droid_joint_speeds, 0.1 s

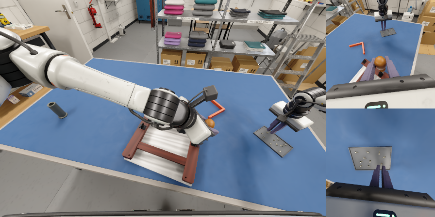R joints 90 70 -117 77 -98 62 -95, 464 -572 30, 7 -21 -97, 95 31 0, 8. L joints 99 12 -104 117 -124 41 -125, 371 -169 207, 25 -66 -71, -93 -36 0, 35. Torso joints 357. Base. Camera 148 0 564, 66 0 -75, -1 -100 0

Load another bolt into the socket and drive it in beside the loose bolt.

[0.00, 0.00, 0.00, 0.00, 0.00, 0.00, 0.00, 0.93, 0.00, 0.00, 0.00, 0.00, 0.00, 0.00, 0.00, 1.00, 0.000, 0.000, 0.000, 0.00]
